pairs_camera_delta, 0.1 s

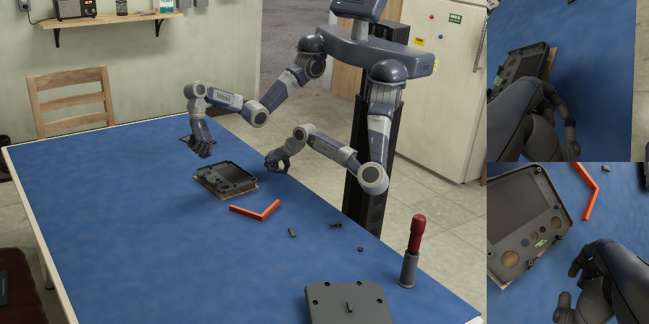R -177 -27 1896, -43 81 39, 67 58 -46, 11, tips 18 28 106, 18 66 108, 6 43 74, -9 40 66, -21 39 60. L 129 45 1981, 4 84 53, 92 17 -35, 4, tips 18 -33 106, 19 -59 108, 6 -45 63, -10 -43 56, -22 -42 51. Base. Camera 1728, 2 -89 -45

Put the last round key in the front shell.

R: position x=+16 y=+0 z=-3 rotation rx=-0.3 ry=-5.0 rz=+0.9 thumb thumb_x=+0 thumb_y=+0 thumb_z=+0 index index_x=+0 index_y=+0 index_z=+0 middle middle_x=+0 middle_y=+0 middle_z=+0 ring ring_x=+0 ring_y=+0 ring_z=+0 little little_x=+0 little_y=+0 little_z=+0 | L: position x=-2 y=-5 z=-14 rotation rx=+4.8 ry=+0.4 rz=-4.9 grip=-4 thumb thumb_x=+0 thumb_y=-4 thumb_z=-2 index index_x=+1 index_y=+5 index_z=-3 middle middle_x=+0 middle_y=+0 middle_z=+1 ring ring_x=+0 ring_y=+0 ring_z=+0 little little_x=+1 little_y=+1 little_z=+0 | base forward=+0 left=+0 turn_left=+0.0
